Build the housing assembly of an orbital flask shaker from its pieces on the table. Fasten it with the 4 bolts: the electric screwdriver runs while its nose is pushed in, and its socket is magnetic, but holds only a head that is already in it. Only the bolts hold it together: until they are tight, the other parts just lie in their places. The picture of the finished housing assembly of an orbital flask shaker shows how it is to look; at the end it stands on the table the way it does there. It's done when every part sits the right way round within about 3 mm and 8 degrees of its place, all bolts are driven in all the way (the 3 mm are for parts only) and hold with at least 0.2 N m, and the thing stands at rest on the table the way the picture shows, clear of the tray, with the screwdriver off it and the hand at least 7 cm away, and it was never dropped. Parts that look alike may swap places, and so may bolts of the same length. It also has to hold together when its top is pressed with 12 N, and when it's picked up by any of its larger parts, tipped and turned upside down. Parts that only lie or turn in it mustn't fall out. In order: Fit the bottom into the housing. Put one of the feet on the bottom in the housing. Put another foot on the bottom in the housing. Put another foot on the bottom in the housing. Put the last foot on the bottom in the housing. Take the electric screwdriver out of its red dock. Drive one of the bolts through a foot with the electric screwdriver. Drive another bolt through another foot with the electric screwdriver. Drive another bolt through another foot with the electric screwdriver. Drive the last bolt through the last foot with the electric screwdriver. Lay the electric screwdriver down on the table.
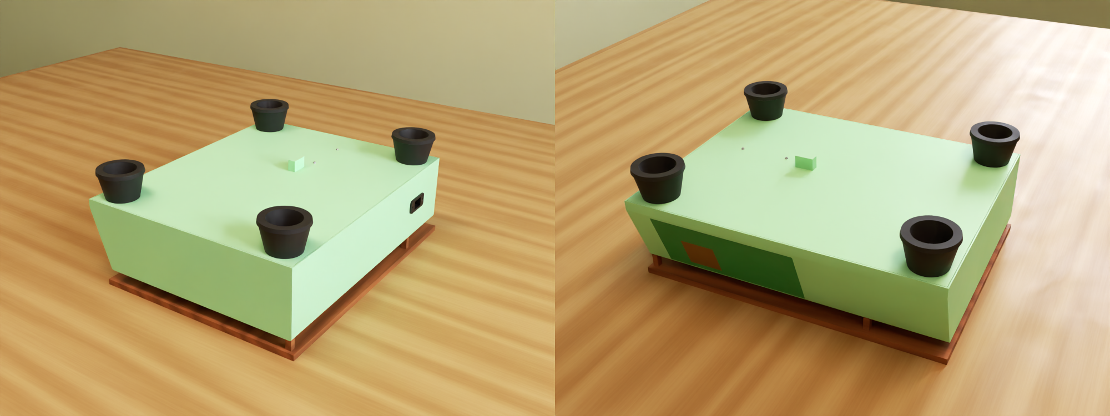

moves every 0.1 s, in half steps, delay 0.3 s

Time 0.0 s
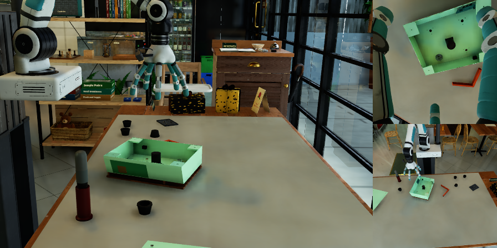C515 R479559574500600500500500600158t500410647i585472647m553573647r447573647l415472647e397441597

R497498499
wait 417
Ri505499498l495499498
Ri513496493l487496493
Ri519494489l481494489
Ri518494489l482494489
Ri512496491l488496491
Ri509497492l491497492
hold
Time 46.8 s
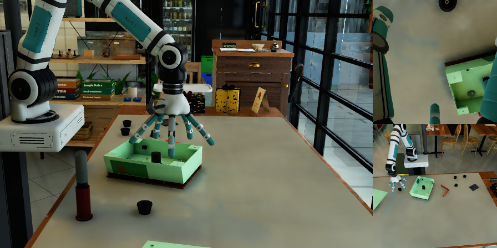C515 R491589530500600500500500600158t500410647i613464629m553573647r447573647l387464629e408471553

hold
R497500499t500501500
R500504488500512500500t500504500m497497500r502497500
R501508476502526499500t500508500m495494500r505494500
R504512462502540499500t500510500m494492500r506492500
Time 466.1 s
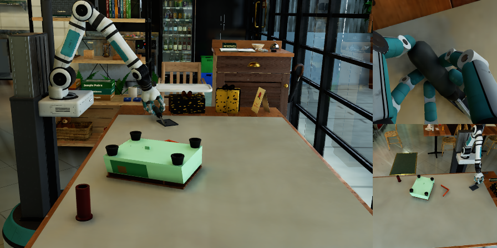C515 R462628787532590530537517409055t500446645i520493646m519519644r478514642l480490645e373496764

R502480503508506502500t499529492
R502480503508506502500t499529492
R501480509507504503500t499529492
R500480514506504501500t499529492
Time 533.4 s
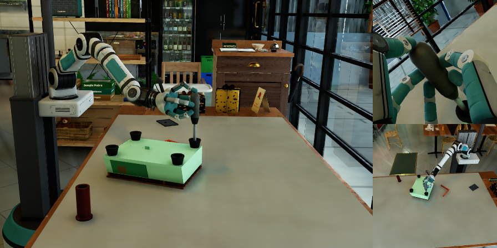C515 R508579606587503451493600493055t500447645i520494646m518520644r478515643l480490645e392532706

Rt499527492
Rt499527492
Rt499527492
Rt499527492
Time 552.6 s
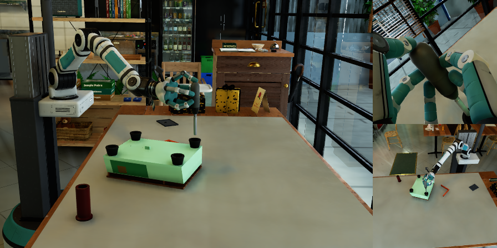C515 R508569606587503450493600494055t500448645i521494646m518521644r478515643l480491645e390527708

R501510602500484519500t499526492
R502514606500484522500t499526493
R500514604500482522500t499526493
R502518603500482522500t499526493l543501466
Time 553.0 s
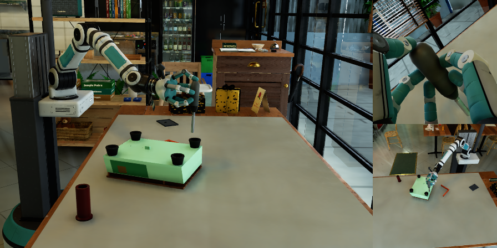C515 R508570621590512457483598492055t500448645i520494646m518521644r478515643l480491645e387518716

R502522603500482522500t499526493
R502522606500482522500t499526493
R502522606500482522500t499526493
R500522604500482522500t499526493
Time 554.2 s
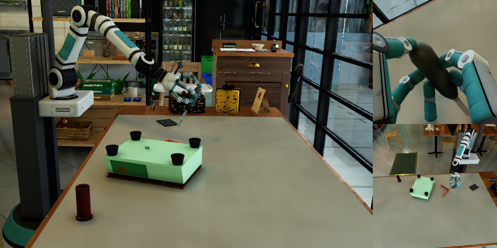C515 R508587690583555490444579476055t500449645i520494646m518521644r478515643l480491645e380502741

R504526595500482522500t499526493
R502528596500484522500t499526493
R501526602500484522500t499526493
R500522604500484522500t499526493
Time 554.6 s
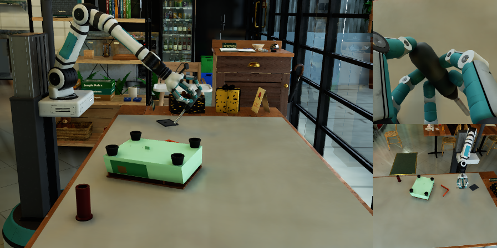C515 R509593712574568500436570468055t500449645i520494646m518521644r478515643l480491645e381501747

R499520603500484522500t499526493
R502522599500482519500t499526493
R503526598500482519500t499526493
R503528598500484522500t499526493
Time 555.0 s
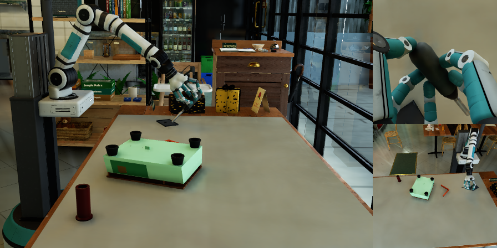C515 R509600735561579507430558459055t500449645i520494646m518521644r478515643l480491645e384502753

R503526598500484522500t499526493
R504526599501484521500t499526493
R505528597501484521500t499526493
R503530593500484519500t499526493
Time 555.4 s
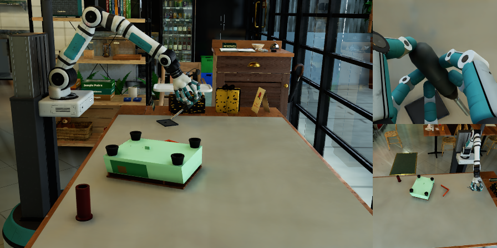C515 R509606757546588513427546450055t500449645i520494646m518521644r478515643l480491645e391505758

R500530581501486516500t499526493
R499530553500492512500t499526492
R499526524500496504500t499526492
R500512507501498502500t499526492
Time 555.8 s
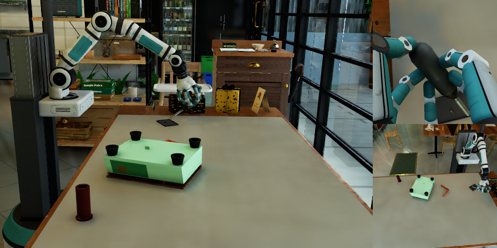C515 R510614778531594517427535441055t500449645i520494646m518521644r478515643l480491645e399511765

R497502499t499526492
Rt499526492
Rt499526492l543502465
Rt499526492
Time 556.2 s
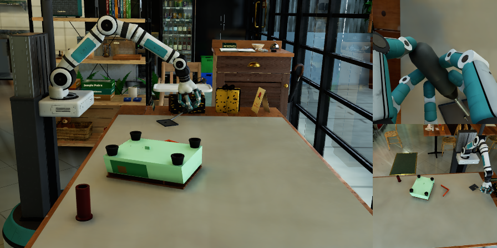C515 R510619784526595518428532438055t500449645i520494646m518521644r478515643l480491645e402514766

Rt499526492
Rt499526492
Rt499526492
Rt499526492
Rt499526492
Rt499526492
Rt499526492
Rt499526492
Rt499526492
Rt499526492
Rt499526492
Rt499526492
Rt499526492
Rt499526492
Rt499526492
Rt499526492
Rt499526492
Rt499526492
Rt499526492i456497463
Rt499526492r540495480
Rt499526492
Rt499526492
Rt499526492
Rt499526492
Rt499526492
Rt499526492
Rt499526492
Rt499526492
Rt499526492
Rt499526493
Rt499526493
Rt499526493i456497464
Rt499526493
Rt499526492
Rt499526492
Rt499526493l543503465
Rt499526493
Rt499526493
Rt499526493
Rt499526493
Rt499526493
Rt499526493
Rt499526493
Rt499526493
Rt499526493
Rt499526493
Rt499526493
Rt499526493
Rt499526493
Rt499526493
Rt499526493
Rt499526493
Rt499526493
Rt499526493
Rt499526493
Rt499526493
Rt499526493
Rt499526493
Rt499526493
Rt499526493
Rt499526493
Rt499526493
Rt499526493
Rt499526493
Rt499526493
Rt499526493
Rt499526493
R497496499t499526493
R492498503t499526493
R485500507t499526493
R481502507t499526493
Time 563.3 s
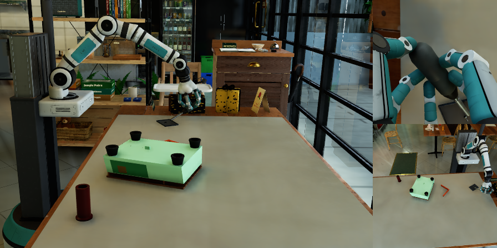C515 R510619784526595519428532439055t500449645i520494646m518521644r478515643l480491645e402513766

R482504505t499526493
R486506500t499526493
R491506494t499526493
R493506493t499526493
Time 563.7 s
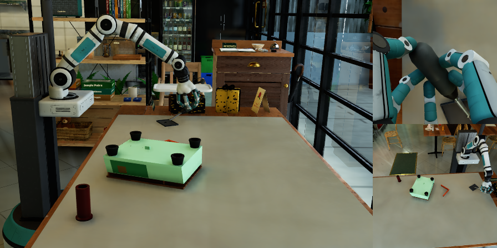C515 R507620785526595518428532439055t500449645i520494646m518521644r478515643l480491645e400512767

R492504495t499526493
R493500497t499526493
R492498495t499526492
R492498495t499526492
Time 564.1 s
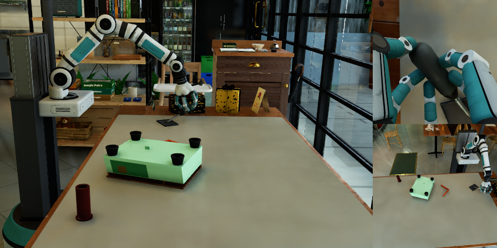C515 R505622785526595519428532439055t500449645i520494646m518521644r478515643l480491645e400512766

R492498495t499526492
R491498494t499526492
R487498491t499526492
R487498491t499526492
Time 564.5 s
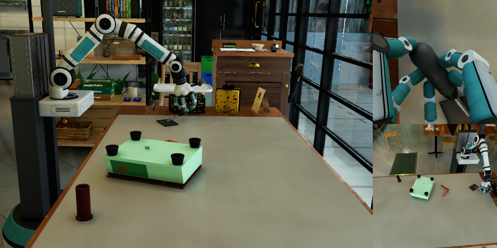C515 R504622784526595518428532438055t500449645i520494646m518521644r478515643l480491645e400511766

R489498490t499526492
R498498482500510500500t499526492
R506498472500524500500t499526492
R511498469501528497500t499526492
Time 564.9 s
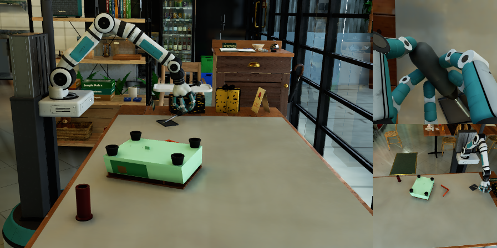C515 R502622783526595518428531438055t500449645i520494646m518521644r478515643l480491645e398510766

R508498469501528497500t499526492
R507496467500528500500t499526492
R509496466500526500500t499526492
R506496477501518497500t499526492
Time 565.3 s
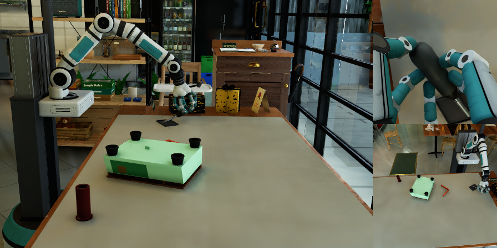C515 R504623777528595513419531451055t500449645i520494646m518521644r478515643l480491645e398510765

Rt499526492
Rt499526492
Rt499526492
Rt499526492
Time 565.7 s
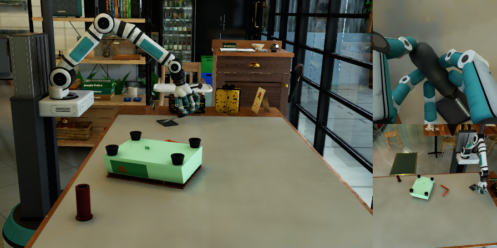C515 R506622772530595509412531465055t500449645i520494646m518521644r478515643l480491645e399511764

Rt499526492
R500498488500508500500t499526492
R501498476500520500500t499526492
R500498486501512497500t499526492l543504465
R495498510501492497500t499526492
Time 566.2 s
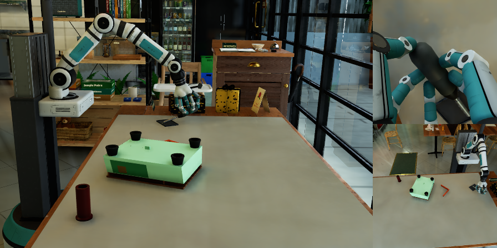C515 R506623771530595508411531467055t500449645i520494646m518521644r478515643l480491645e399511764

R490498525500478500500t499526492
R490498528500474500500t499526492
R488498526501474497500t499526492
R487498528501474497500t499526492
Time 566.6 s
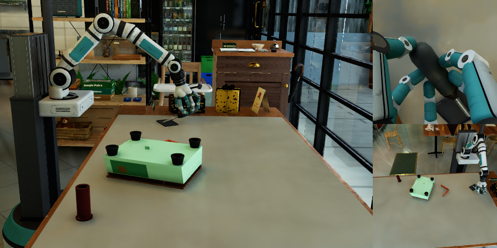C515 R505623772530595508412531465055t500449645i520494646m518521644r478515643l480491645e399511764

R485498529502476499500t499526492
R485496529502476499500t499526492
R484496527502474499500t499526492
R481496526502474499500t499526492
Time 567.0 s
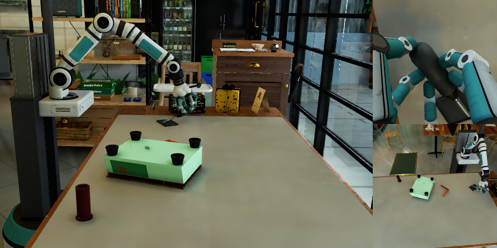C515 R502623779528595514420531448055t500449645i520494646m518521644r478515643l480491645e398510765

R478496526502476499500t499526492
R477496524502476499500t499526492
R476496522502476499500t499526492
R477496520502474499500t499526492
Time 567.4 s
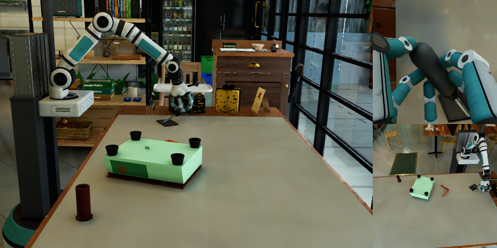C515 R498623785524595519432531434055t500449645i520494646m518521644r478515643l480491645e397509766

R479498518500474500500t499526492
R479498516500476500500t499526492
R480498513502478499500t499526492
R480498510502478499500t499526492
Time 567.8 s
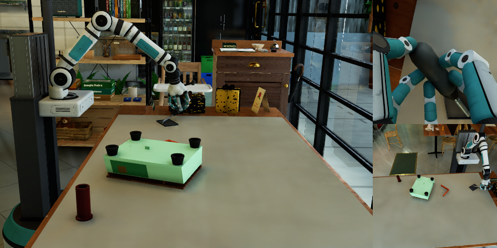C515 R494623790520595524446531422055t500449645i520494646m518521644r478515643l480491645e395508767

R479498509500480500500t499526492
R477500508502480499500t499526492
R474500507503478501500t499526492
R471498507503476501500t499526492
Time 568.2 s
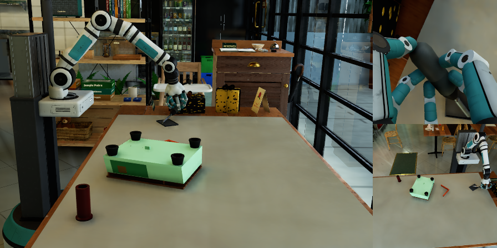C515 R489623793516595527461531413055t500449645i520494646m518521644r478515643l480491645e394507767

R468496506502472499500t499526492
R468496506502472499500t499526492r539495481
R469496503502474499500t499526493
R468496502502474499500t499526493
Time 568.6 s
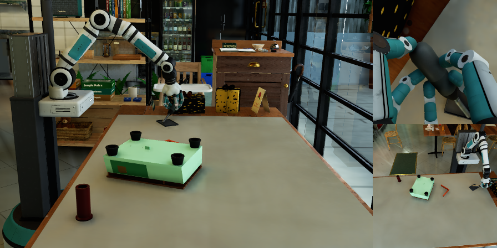C515 R483623795511595529477531408055t500449645i520494646m518521644r478515643l480491645e392506767

R470498498503476501500t499526492
R475498495501478502500t499526492
R484498494500486500500t499526492
Rt499526492
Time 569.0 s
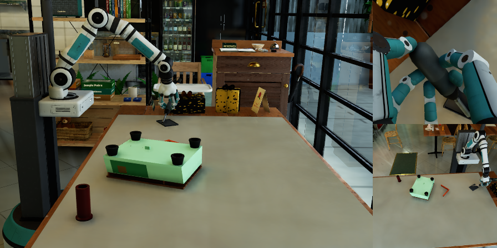C515 R476623796505595531495532405055t500449645i520494646m518521644r478515643l480491645e390505767

R500498493t499526492
R503498486t499526492
R505496482t499526492
R507494481t499526492
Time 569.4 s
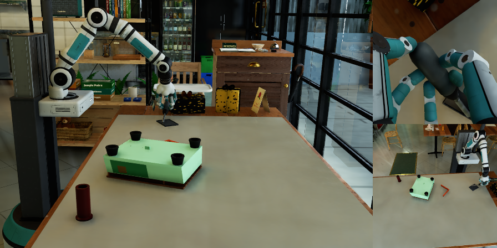C515 R475623794503595531501531405055t500449645i520494646m518521644r478515643l480491645e390504767

R507496481t499526493
R507496481t499526493
R507496481t499526492
R507496481t499526492
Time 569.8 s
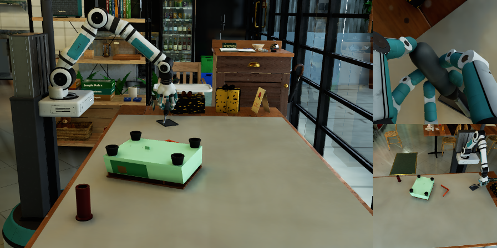C515 R476623791502595531501531405055t500449645i520494646m518521644r478515643l480491645e391505765

R503498486t499526492
R500498493t499526492
R500498496t499526492
R504498495502502499500t499526492
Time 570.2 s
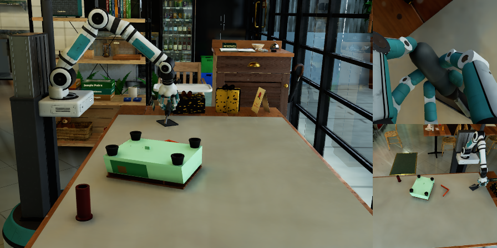C515 R478623788503595532501532405055t500449645i520494646m518521644r478515643l480491645e392506764

R506498494t499526492
R501498494500502500500t499526492m465486477
R497498495502496506500t499526492
R492498495501488513500t499526492
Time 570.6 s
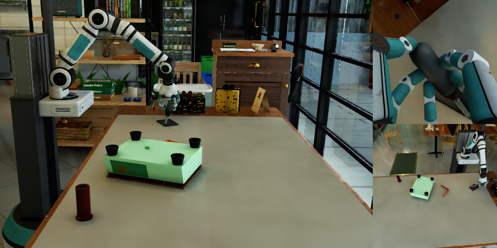C515 R479623787503595532500532405055t500449645i520494646m517521644r477515643l480491645e392506764

R491500497500484519500t499526492
R488500496500484522500t499526492
R488500496500484522500t499526492
R490502495500484522500t499526492
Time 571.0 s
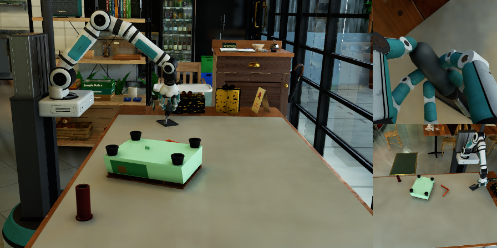C515 R478623787492595532503532405055t500449645i520494646m517521644r477515643l480491645e396509764

R493502493499488517500t499526492
R495504492t499526492
R492504491499496498500t499526492
R486506493497496492500t499526492
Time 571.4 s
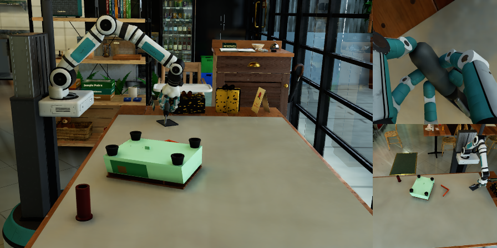C515 R476623787475592530508533406055t500449645i520494646m518521644r478515643l480491645e403514765

R481506496495494484500t499526492
R473508498493492478500t499526492
R467508497493490474500t499526492
R467508493494488473500t499526492
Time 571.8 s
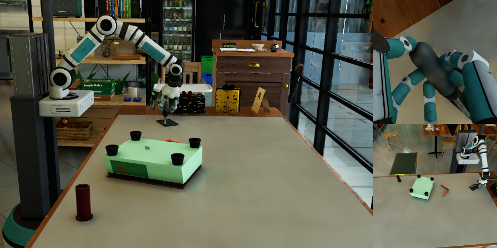C515 R474624787480594527514530406055t500448645i520494646m518521644r478515643l480491645e400511765

R471508492497490473500t499526492
R476508492497494473500t499526492
R478506492500496474500t499526492
R478504492502496473500t499526492
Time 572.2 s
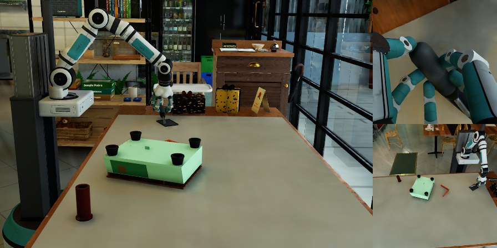C515 R468626787497597522527522406055t500448645i520494646m518521644r478515643l480491645e389504766

R480502491504498473500t499526492m464487477
R482500490507498474500t499526492
R484500489507498474500t499526492
R486500490510498475500t499526492
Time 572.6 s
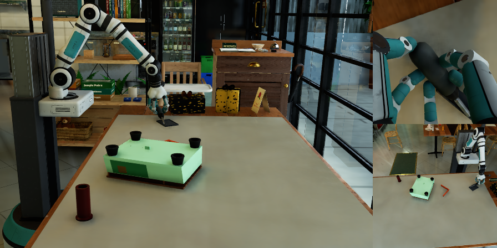C515 R465628787516596523534517407054t500448645i520494646m518521644r478515643l480491645e379499765

R490500492507500481500t499526492
R494498494t499526492
R497496499t499526492l543503465
R498496501t499526492
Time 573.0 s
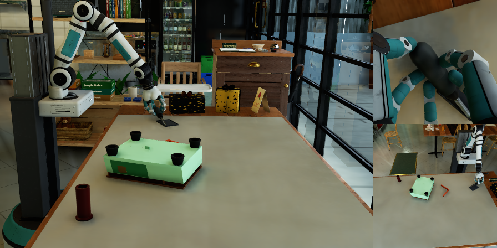C515 R462628786532590529539515409054t500449645i520494646m518521644r478515643l480491645e374496764

R498492501503502501500t499526492
R499486503506504501500t499526492
R502482503508506502500t499526492
R504480502508506502500t499525493
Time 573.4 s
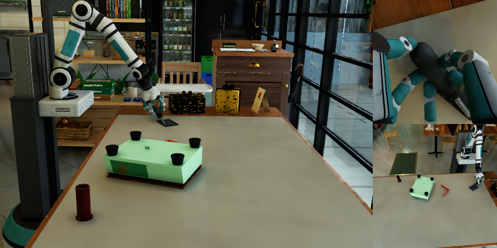C515 R462627787532590529539516409054t500449645i520494646m518521644r478515643l480491645e373496764

R503478505506506501500t499525493
R500478514506504501500t499525492
R499478520504504500500t499526492
R499482520503504501500t499525492
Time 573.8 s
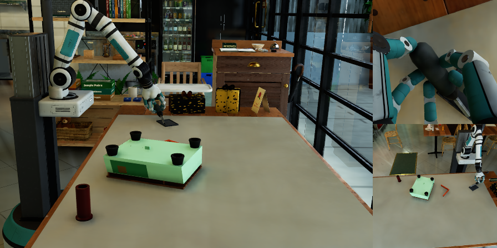C515 R463624788532589533534521408054t500449645i520494646m517521644r477515643l480491645e371495764

R497488514503504501500t499525492
Rt499525492
Rt499525492
R498496497t499525492
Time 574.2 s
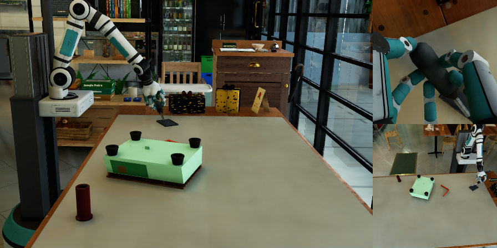C515 R463620793533588534531524408054t500449645i520494646m517521644r477515643l480491645e369495765

Rt499525492
Rt499525492
Rt499525492r540495480
Rt499525492
Rt499525492
Rt499525492
Rt499525492
Rt499525492l543504464
Rt499525492
Rt499525492
Rt499525492
Rt499525492
Rt499525492
Rt499525492
Rt499525492
Rt499525492
Rt499525492
Rt499525492
Rt499525492
Rt499525492
Rt499525492
Rt499525492
Rt499525492
Rt499525492m465486476
Rt499525492
Rt499525492
Rt499525492
Rt499525492
Rt499525492
Rt499525493
Rt499525493
Rt499525492
Rt499525492
Rt499525492
Rt499525493
Rt499525493
Rt499525493
Rt499525493
Rt499525493
Rt499525493
Rt499525493
Rt499525493
Rt499525493
Rt499525493
Rt499525493
Rt499525493i456497465
Rt499525493
Rt499525493
Rt499525493
Rt499525493
Rt499525493
Rt499525493
Rt499525493
Rt499525493
Rt499525493
Rt499525493
Rt499525493
Rt499525493
Rt499525493
Rt499525493
Rt499525493
Rt499525493
Rt499525493
Rt499525493
Rt499525493
Rt499525493
Rt499525493
Rt499525493
Rt499525493
Rt499525493
Rt499525493
Rt499525493
Rt499525493m465485476
Rt499525493
Rt499525493
Rt499525493
Rt499525493
Rt499525493
Rt499525493
Rt499525493
Rt499525493
Rt499525493
Rt499525493
Rt499525493
Rt499525493
Rt499525493
Rt499525493
Rt499525493
Rt499525493
Rt499525493
Rt499525493
Rt499525493
Rt499525493
Rt499525493
Rt499525493
Rt499525493
Rt499525493
Rt499525493
Rt499525493
Rt499525493
Rt499525493
Rt499525493
Rt499525493
Rt499525493
Rt499525493l543505464
Rt499525493
Rt499525493
Rt499525493
Rt499525493l543504464
Rt499525493
Rt499525493
Rt499525493
Rt499525493
Rt499525493
Rt499525493
Rt499525493
Rt499525493
Rt499525493
Rt499525493
Rt499525493
Rt499525493
Rt499525493
Rt499525493
Rt499525493
Rt499525493
Rt499525493
Rt499525493
Rt499525493
Rt499525493
Rt499525493
Rt499525493
Rt499525493
Rt499525493
Rt499525493
Rt499525493
Rt499525493
Rt499525493
Rt499525493
Rt499525493
Rt499525493
Rt499525493
Rt499525493
Rt499525493
Rt499525493
Rt499525493
Rt499525493
Rt499525493
Rt499525493
Rt499525493
Rt499525493
Rt499525493
Rt499525493
Rt499525493
Rt499525493
Rt499525493
Rt499525493
Rt499525493
Rt499525493
Rt499525493
Rt499525493
Rt499525493
Rt499525493
Rt499525493
Rt499525493
Rt499525493
Rt499525493
Rt499525493
Rt499525493
Rt499525493
Rt499525493
Rt499525493
Rt499525493
R502494499499500503500t499525493
R512492500500500512500t499525493
R522490500501500523500t499525493
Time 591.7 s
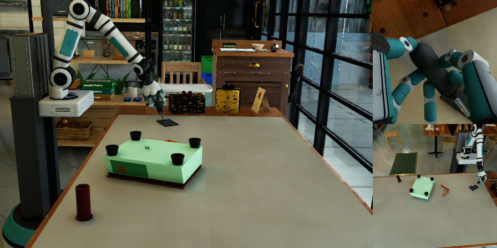C515 R463620793533588534531524408054t500449645i520494646m517521644r477515643l480491645e369495764

R532488498500500533500t499525493
R537486498499500536500t499525493
R536484496499500536500t499525493
R530488495501500531500t499525493
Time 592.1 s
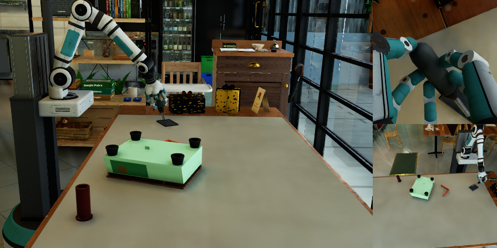C515 R467619793521591534528528408054t500449645i520494646m517521644r477515643l480491645e377498765

R518500495499500517500t499525493
R508510497500500507500t499525493
Rt499525493
R499500498t499525493
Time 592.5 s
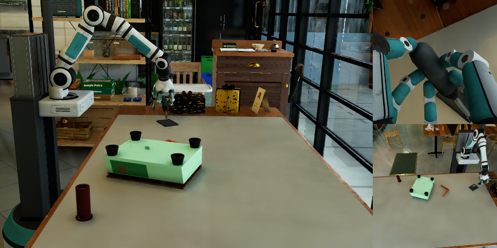C515 R474617792498594534520533408054t500449645i520494646m518521644r478515643l480491645e389504765

Rt499525493
Rt499525493
Rt499525493
Rt499525493
